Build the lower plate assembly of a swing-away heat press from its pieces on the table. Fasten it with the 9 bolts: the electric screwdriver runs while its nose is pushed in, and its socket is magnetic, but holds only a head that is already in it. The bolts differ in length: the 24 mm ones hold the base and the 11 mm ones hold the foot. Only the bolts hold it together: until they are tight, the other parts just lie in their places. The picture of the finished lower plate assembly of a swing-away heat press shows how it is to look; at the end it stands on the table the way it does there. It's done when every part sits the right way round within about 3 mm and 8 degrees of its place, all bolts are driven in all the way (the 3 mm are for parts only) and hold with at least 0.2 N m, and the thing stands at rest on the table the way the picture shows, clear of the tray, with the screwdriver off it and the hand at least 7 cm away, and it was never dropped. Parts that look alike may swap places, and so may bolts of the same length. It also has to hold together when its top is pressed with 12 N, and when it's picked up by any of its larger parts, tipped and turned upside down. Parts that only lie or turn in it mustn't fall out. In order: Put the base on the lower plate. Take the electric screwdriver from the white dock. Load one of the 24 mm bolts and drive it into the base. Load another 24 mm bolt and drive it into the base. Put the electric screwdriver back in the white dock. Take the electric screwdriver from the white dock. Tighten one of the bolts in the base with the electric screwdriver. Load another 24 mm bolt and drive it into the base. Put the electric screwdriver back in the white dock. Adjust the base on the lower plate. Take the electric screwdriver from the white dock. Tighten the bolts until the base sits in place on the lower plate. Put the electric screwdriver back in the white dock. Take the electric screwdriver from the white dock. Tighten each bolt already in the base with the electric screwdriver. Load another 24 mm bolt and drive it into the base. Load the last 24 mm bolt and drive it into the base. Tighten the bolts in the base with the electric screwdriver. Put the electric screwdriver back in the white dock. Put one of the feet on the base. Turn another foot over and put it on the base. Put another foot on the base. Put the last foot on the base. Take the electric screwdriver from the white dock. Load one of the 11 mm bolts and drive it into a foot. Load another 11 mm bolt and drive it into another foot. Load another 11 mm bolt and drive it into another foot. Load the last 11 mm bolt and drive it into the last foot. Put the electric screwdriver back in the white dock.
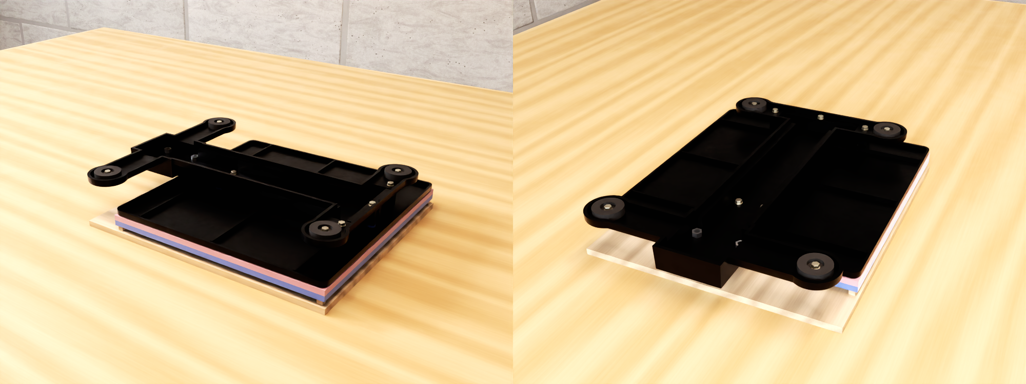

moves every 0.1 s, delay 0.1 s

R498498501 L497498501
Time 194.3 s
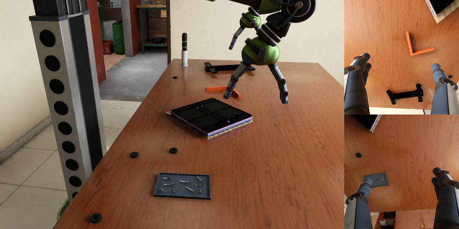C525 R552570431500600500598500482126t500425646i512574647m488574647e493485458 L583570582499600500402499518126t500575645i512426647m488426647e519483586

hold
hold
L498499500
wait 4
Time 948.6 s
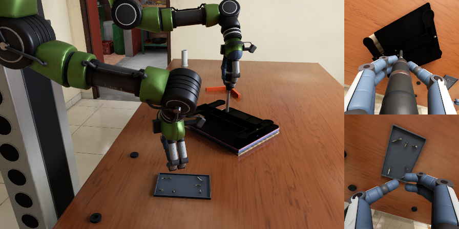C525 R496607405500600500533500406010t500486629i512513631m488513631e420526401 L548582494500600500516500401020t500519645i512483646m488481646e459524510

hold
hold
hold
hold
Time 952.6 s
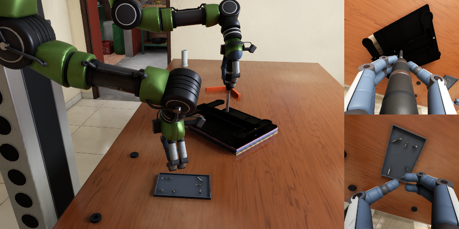C525 R496607405500600500533500406010t500486629i512513631m488513631e420526401 L548582494500600500516500401020t500519645i512483646m488481646e459524510

B500501500
B500507499
B499517497
B499528495
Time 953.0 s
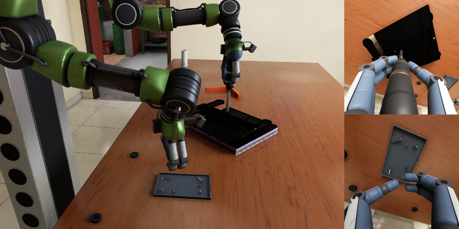C525 R496607407500600500533500406010t500486629i512513631m488513631e420526404 L548582495500600500515500401020t500519645i512483646m488481646e459524513

L499499504 B498539493
B498548492
B498555491
B498560490
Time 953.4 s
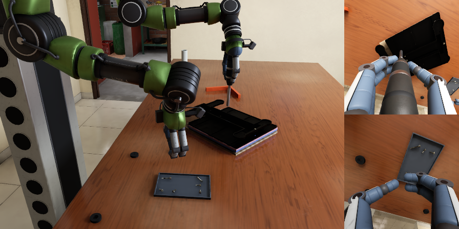C525 R498607425500600500531500405010t500486629i512513631m488513631e422526422 L552582512500600500513500401020t500519645i512483646m488481646e463524531

B498563489
B498564489
B498564489
B497562490
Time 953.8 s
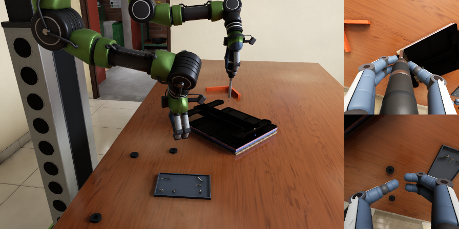C525 R501607449500600500528500404010t500486629i512513631m488513631e425526448 L558582533500600500510500401020t500519645i512483646m488481646e470524555

B498558490
B498552491
B498544492
B498534494
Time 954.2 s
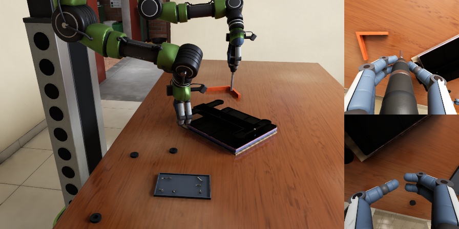C525 R504607469500600499525499403010t500486629i512513631m488513631e427526470 L563582552500600499507499400020t500519645i512483646m488481646e475524576

L498497497501500500500 B499524496
B500513498
hold
L499498498
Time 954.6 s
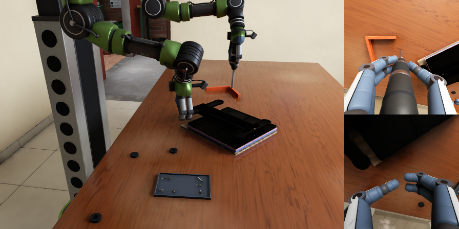C525 R505607474500600500524499403010t500486629i512513631m488513631e429526477 L565582557500600500507500400020t500519645i512483646m488481646e477524582

hold
hold
hold
hold
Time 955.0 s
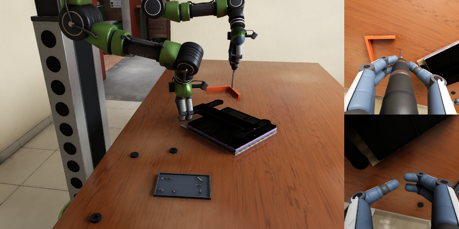C525 R505607474500600500524500403010t500486629i512513631m488513631e429526476 L565582556500600500507500400020t500519645i512483646m488481646e478524581

hold
hold
hold
hold
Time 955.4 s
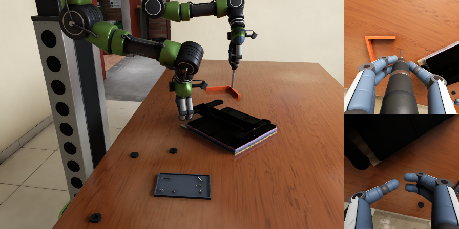C525 R505607474500600500524500403010t500486629i512513631m488513631e429526476 L565582557500600500507500400020t500519645i512483646m488481646e478524582

hold
hold
hold
hold
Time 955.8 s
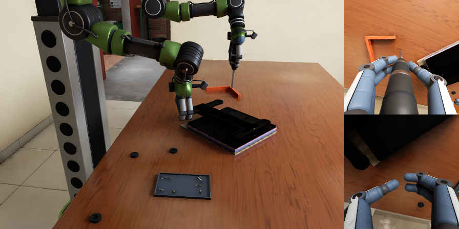C525 R505607474500600500524500403010t500486629i512513631m488513631e429526476 L565582557500600500507500400020t500519645i512483646m488481646e478524581

hold
hold
hold
hold
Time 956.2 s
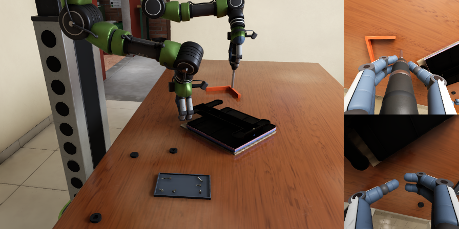C525 R505607474500600500524500403010t500486629i512513631m488513631e429526476 L565582557500600500507500400020t500519645i512483646m488481646e478524581

hold
hold
hold
hold
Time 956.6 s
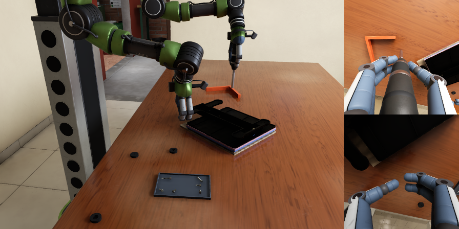C525 R505607474500600500524500403010t500486629i512513631m488513631e429526476 L565582557500600500507500400020t500519645i512483646m488481646e478524581

hold
hold
hold
hold
